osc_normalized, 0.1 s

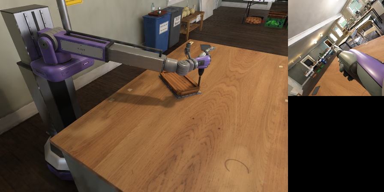R 807 481 234, -34 94 -6, 94 34 4, 0, tips 66 95 79, 22 33 68, 5 33 72, -11 31 73, -28 43 76. Base. Camera 1123 -619 698, -47 67 -58, 83 56 -2

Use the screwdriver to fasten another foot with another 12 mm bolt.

[0.000, 0.000, 0.000, 0.000, 0.000, 0.000, 1.00, 0.000, 0.000, 0.000, 0.000, 0.000, 0.000, 0.000, 0.000, 0.000, 0.000, 0.000, 0.000, 0.000, 0.000, 0.000, 0.000, 0.000, 0.000]
